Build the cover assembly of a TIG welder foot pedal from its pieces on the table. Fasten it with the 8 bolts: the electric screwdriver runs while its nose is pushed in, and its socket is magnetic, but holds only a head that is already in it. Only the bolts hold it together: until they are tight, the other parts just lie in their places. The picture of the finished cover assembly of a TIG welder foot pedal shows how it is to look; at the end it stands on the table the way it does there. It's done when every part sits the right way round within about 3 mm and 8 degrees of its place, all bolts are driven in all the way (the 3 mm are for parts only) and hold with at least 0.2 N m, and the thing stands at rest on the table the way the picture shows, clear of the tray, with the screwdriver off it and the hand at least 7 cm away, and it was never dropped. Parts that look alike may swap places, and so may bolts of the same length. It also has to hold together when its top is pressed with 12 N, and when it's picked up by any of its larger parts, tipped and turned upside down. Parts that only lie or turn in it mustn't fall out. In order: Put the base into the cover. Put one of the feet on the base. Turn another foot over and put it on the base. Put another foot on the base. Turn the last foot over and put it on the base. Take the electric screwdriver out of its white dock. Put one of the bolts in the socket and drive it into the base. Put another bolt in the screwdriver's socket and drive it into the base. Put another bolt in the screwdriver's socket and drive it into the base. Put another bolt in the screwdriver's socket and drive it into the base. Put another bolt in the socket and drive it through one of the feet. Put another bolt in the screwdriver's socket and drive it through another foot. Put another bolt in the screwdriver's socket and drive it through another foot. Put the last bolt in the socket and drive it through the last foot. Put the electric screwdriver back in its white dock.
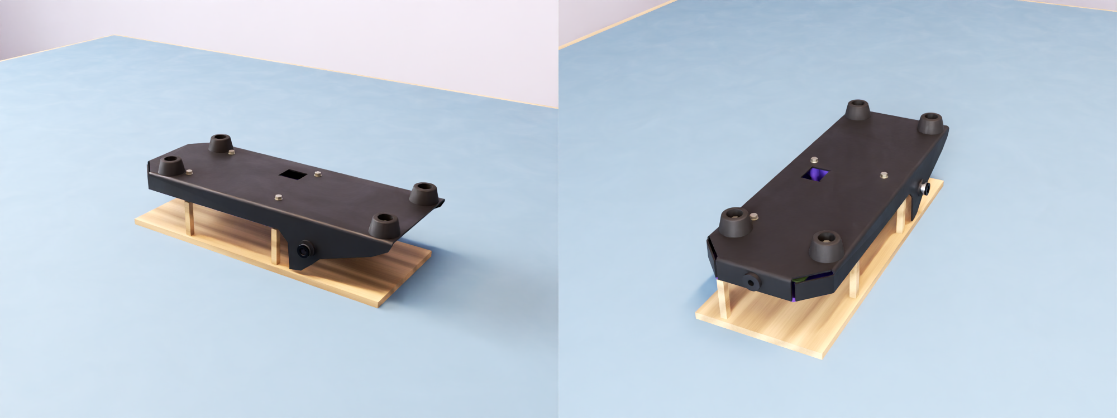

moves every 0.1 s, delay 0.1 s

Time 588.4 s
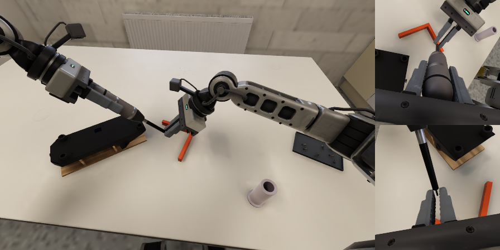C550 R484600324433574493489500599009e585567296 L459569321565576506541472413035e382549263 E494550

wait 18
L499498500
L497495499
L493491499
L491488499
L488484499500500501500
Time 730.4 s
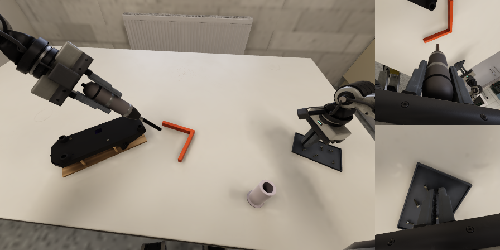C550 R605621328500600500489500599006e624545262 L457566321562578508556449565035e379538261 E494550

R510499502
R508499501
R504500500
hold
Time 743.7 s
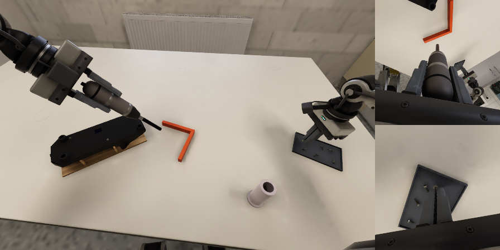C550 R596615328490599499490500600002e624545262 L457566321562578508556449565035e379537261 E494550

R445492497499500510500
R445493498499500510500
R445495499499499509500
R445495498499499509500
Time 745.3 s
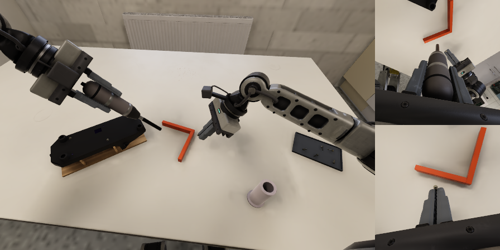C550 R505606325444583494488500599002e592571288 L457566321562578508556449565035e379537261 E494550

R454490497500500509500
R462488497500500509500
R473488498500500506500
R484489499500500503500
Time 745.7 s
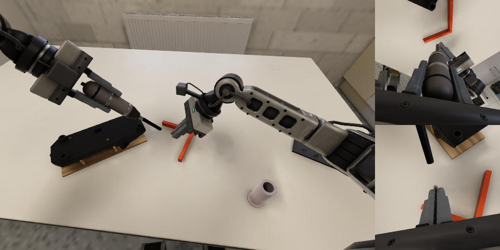C550 R486602324434575493488499599002e582574292 L457566321562578508556449565035e379537261 E494550

R493493500
R498497500500500501500
R500498500
R501499499
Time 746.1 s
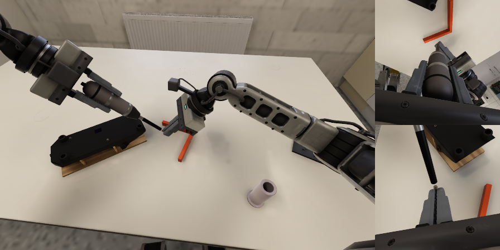C550 R483599324433574493488499599002e581574293 L457566321562578508556449565035e379537261 E494550

hold
hold
hold
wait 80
L500499500501501500500
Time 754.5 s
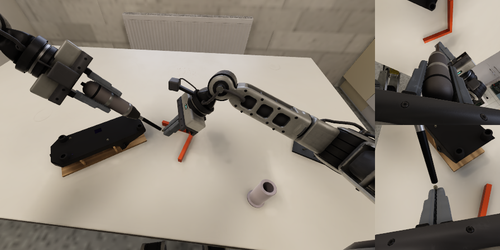C550 R483599324433574493488499599002e581574292 L457566321562578508556449565035e379537261 E494550

L502501499505506500500
L503502499510512501500
L503502499512515501500
L502501499513515501500
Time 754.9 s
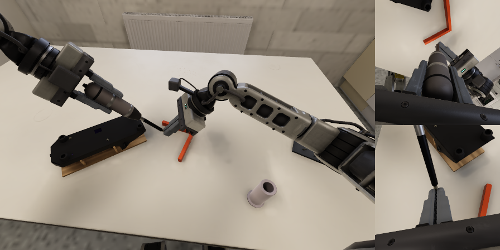C550 R483599324433574493488499599002e581574292 L458567320562578508565443550035e379538261 E494550

L501501500513515501500
L500500500512515501500
L501501500512515501500
L502501499513515501500
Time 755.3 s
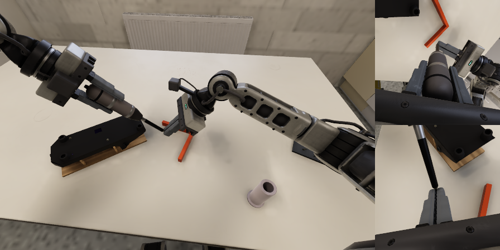C550 R484599324433574493488499599002e581574292 L458567320562578508575437522035e379540261 E494550

L501501499513515501500
L500500499512515501500
L499501500512516501500
L500501500512516501500
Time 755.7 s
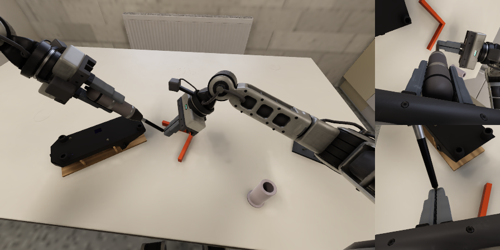C550 R484599324433574493488499599002e581574292 L458567320563577509578438493035e379541261 E494550

L500501500512515501500
L501501500512515501500
L501500500512515501500
L501500500512515501500
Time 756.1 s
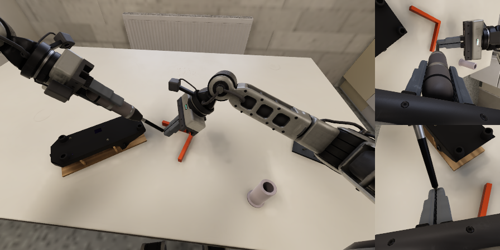C550 R484599324433574493488499599002e581574292 L458568320563577508573444461035e379542261 E494550

L501500500513515501500
L501500499513515501500
L501500499513515501500
R499499500 L501500500512516501500
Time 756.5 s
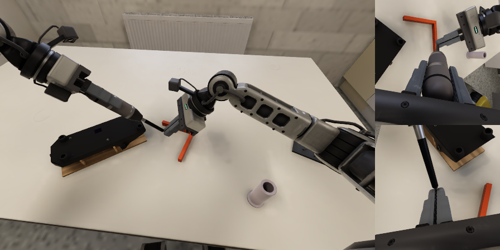C550 R483599324433574493488499599002e581574293 L458568320564577509564453439035e379543261 E494550

L500500500512516501500
L500500500512515501500
L500500499512515501500
L500500500511515501500
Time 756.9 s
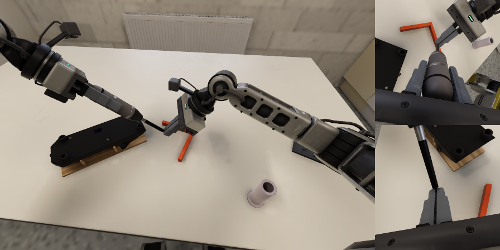C550 R483599324433574493488499599001e581574293 L458568320564576508549468419035e380544261 E494550

L501500500507509501500
hold
L500499499500501500500
hold
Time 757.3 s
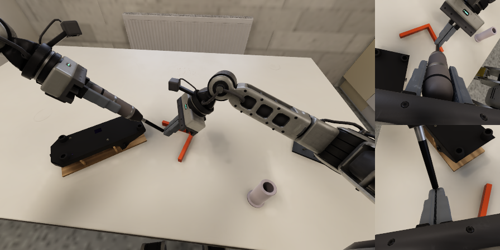C550 R483599324433574493488499599001e581574293 L458568320564576508542474413035e380544261 E494550

L500500500
Le506517502
hold
hold
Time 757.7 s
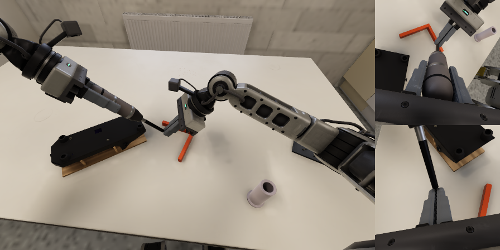C550 R483600324433574493488499599002e581574292 L458569320564576508542474413035e381549261 E494550

hold
hold
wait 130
R500500500500500500514
R500500500500500500508
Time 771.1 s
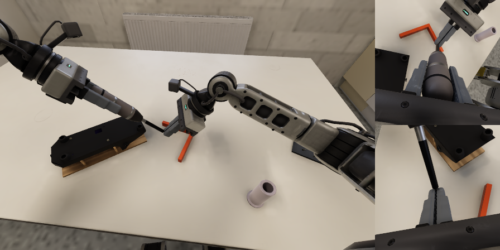C550 R483600324433574493488499599016e581574292 L458569320564576508542473413035e381549261 E494550

hold
L500498500
hold
hold
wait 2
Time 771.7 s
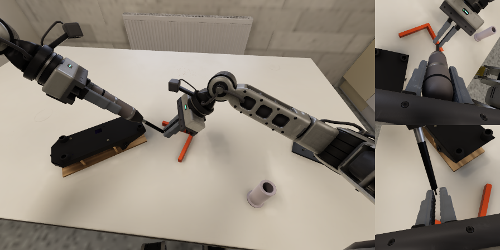C550 R483600324433574493488499599009e581574292 L458569320564577507542473413035e381549262 E494550

hold
hold
hold
hold
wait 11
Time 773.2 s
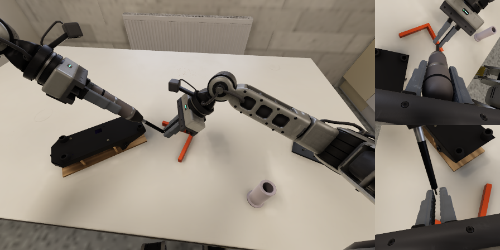C550 R483600324433574493488499599009e581574292 L458569320564577507542473413035e381549262 E494550

hold
hold
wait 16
L499498500
L497496500
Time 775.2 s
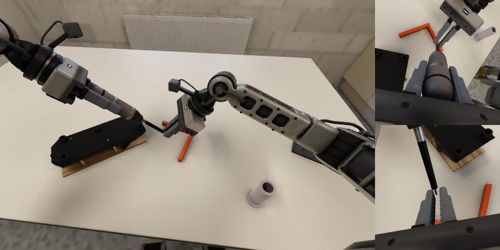C550 R483600324433574493488499599009e581574292 L458569320564577507542473413035e381549262 E494550

L495493499
L492489499
R497500501 L490485499500500500500
R487500503 L488482498500500502500
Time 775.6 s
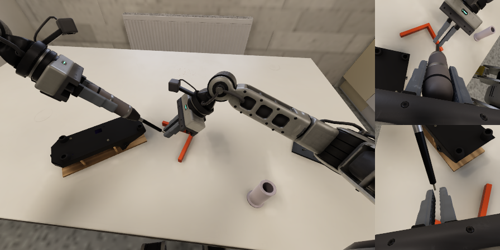C550 R483600324433574493488499599009e581574293 L455565320564577507542473413035e380547261 E494550

R475499505 L484480497500500505500
R464497506 L477479496499500509500
R457495508 L472480494499500512500
R454494509 L469484493499500513500
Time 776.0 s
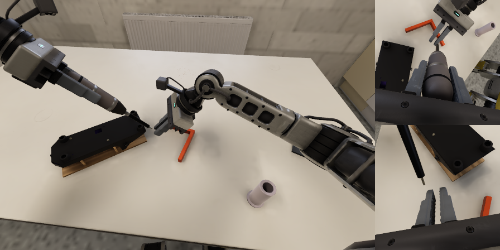C550 R471599326433574492488499599009e568573298 L447557319556583507544477413035e379541261 E494550

R454494510 L467489493499500512500
R452494510 L466494493498500512500
R451495509 L466497493498500512500
R454500509 L468499493499500512500
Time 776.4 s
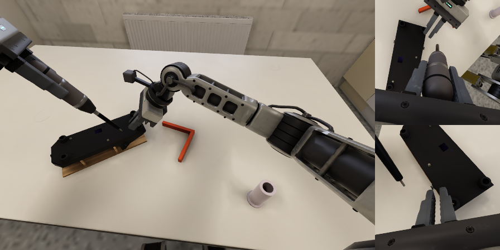C550 R448596330433574492488500599009e548568302 L432554315537593504548485414035e377537259 E494550

R461507508 L469501493499500512500
R473514506500501501500 L470505492499500513500
R484518504 L472508493499500513500e495492489
R493518502e491506494 L475512493499500513500
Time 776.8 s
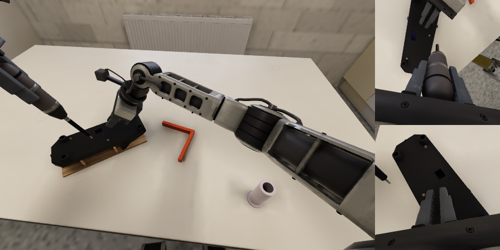C550 R436602333433574492488500599009e535566300 L419556312519598503551493414035e376535255 E494550

R498513501 L480515494498500513500e497496492
Re500505499 L488519496498500511500
L496518498499500509500e500500500
R501502500e501505501 L499518499499500505500
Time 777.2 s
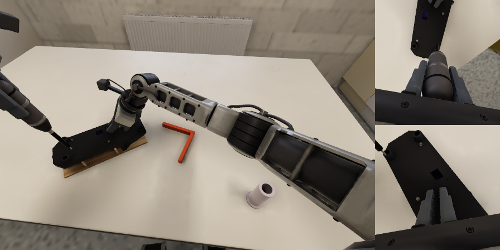C550 R435606333433573492488500599009e533567299 L413563310504600501551499414035e375535253 E494550

L500510501e499499498
hold
L501499500
hold
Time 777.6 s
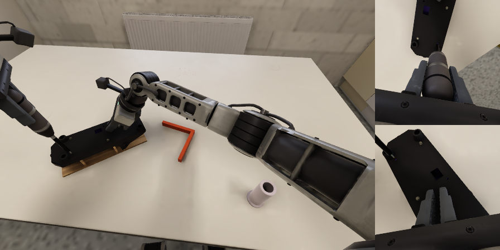C550 R435605333433573493488499599009e533567299 L413567310501600501551500414035e375535253 E494550

hold
L500499500
hold
hold
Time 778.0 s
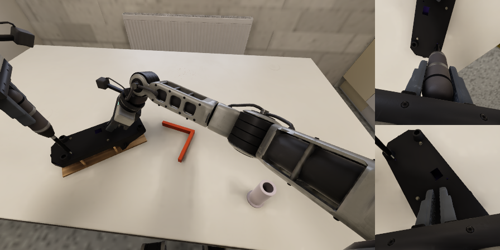C550 R435605333433573493489499599009e534567299 L413567310501600501551500414035e375535253 E494550

hold
hold
hold
hold
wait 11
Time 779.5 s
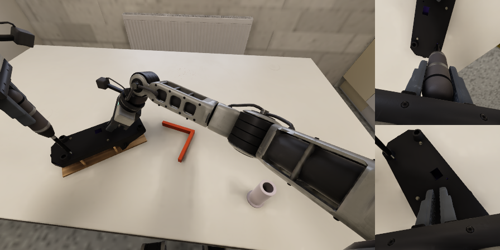C550 R435605333433573493489499599009e534567299 L413567310501600501551500414035e375535253 E494550

hold
hold
hold
hold
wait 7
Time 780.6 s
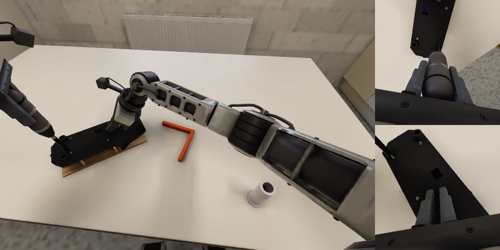C550 R435605333433573493489499599009e534567299 L413567310501600501551500414035e375535253 E494550

hold
hold
hold
hold
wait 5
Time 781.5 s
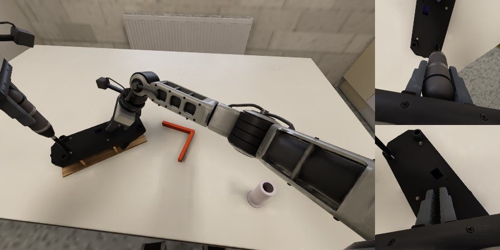C550 R435605333433573493489499599009e534567299 L413567310501600501551500414035e375535253 E494550

hold
hold
hold
hold
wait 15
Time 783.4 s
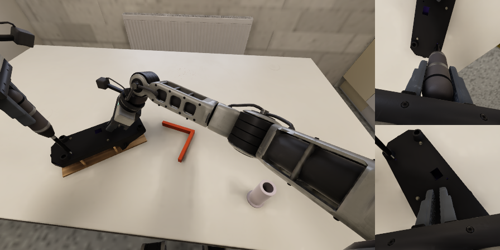C550 R435605333433573493489499599009e534567299 L413567310501600501551500414035e375535253 E494550

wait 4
L500499500
L500501500
L500502501
L500503500
L500502500
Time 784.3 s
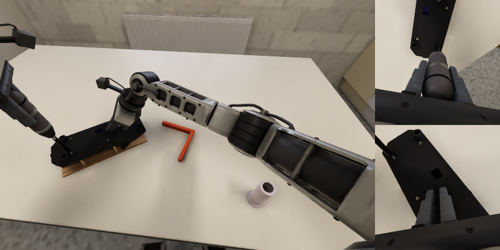C550 R435605333433573493489499599009e534567299 L413568310501600501551500414035e375535253 E494550

L500501500
L500501500
L500501500
L500501500500500501500
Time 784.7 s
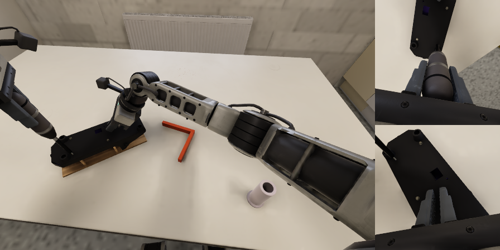C550 R435605333433573493489499599009e534567299 L413569310501600501551500414035e375535252 E494550

L500501500
L500501500
L500501500
hold
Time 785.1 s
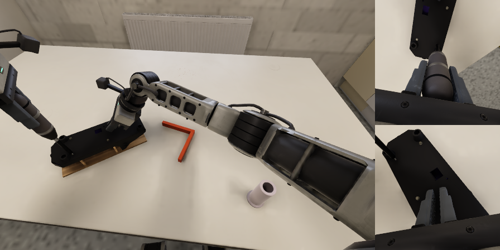C550 R435605333433573493489499599009e534567299 L413570311501600500551500414035e375536252 E494550

hold
hold
Le501508501
hold
